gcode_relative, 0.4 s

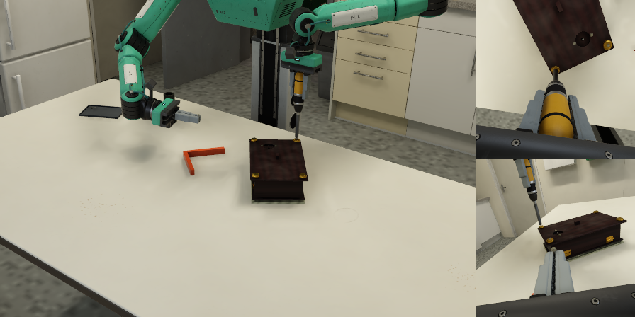R 545 145 138, -34 93 -9, 94 35 -1, 2. L 384 406 233, 1 0 -100, 0 -100 0, 30. Base. Camera 1821 1258 860, -71 -53 -45, -60 80 1

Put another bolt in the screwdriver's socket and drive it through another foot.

T1 G91 G1 X0.2 Y0.3 Z-0.2 A0.0 B0.0 C0.0 S0.0
T2 G91 G1 X0.4 Y0.2 Z9.7 A0.0 B0.0 C0.0 S20.0
